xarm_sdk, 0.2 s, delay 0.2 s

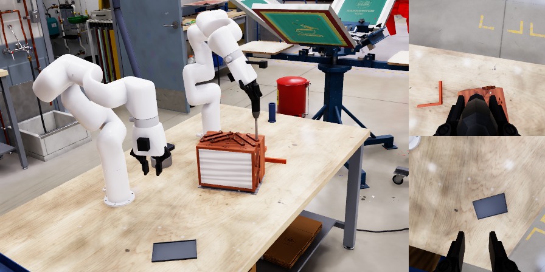R 400 -451 290, 0 0 -100, 92 40 0, 34. L 478 67 397, 50 8 -86, 16 -99 1, 34. Camera 1299 -1315 907, -57 73 -39, 80 59 -7
right.set_servo_cartesian([399.9, -450.8, 290.0, -179.8, 0.0, 113.3])
right.set_gripper_position(328)
left.set_servo_cartesian([477.6, 67.1, 396.5, 179.7, -30.3, 9.5])
left.set_gripper_position(328)

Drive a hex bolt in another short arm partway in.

left.set_servo_cartesian([477.6, 67.2, 396.4, 179.7, -30.2, 9.5])
left.set_gripper_position(0)
